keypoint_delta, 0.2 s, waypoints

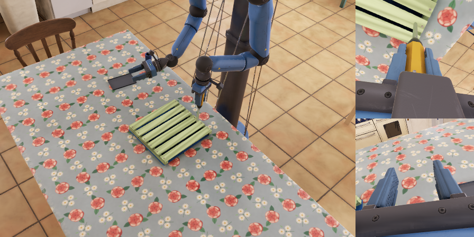R -210 1246 1452, -92 17 -36, -37 0 93, 58. L 138 1199 1218, -1 100 0, 60 0 80, 29. Base. Camera 1414, 2 74 68, 100 -2 0

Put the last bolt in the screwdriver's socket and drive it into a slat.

R500500501500500499500500498 L548509477485500477520500522 B500500500
